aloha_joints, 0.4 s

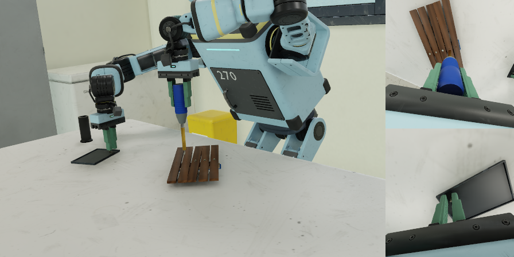R joints 106 28 -82 83 77 -90 -45, 577 -149 28, -1 0 -100, 99 16 -1, 10. L joints 151 36 -114 102 112 -80 78, 511 180 200, 0 -1 -100, 34 -94 1, 36. Torso joints 350. Base. Camera 1299 1245 453, -59 -77 -24, -78 63 -8
[2.628, 0.633, -1.998, 1.780, 1.955, -1.388, 1.366, 0.33, 1.851, 0.485, -1.426, 1.443, 1.342, -1.563, -0.791, 0.09, 0.350, 0.000, 0.000, 0.000]

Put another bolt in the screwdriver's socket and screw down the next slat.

[2.623, 0.638, -2.000, 1.783, 1.948, -1.384, 1.366, 0.00, 1.851, 0.485, -1.426, 1.443, 1.342, -1.563, -0.791, 0.09, 0.351, 0.000, 0.000, 0.000]
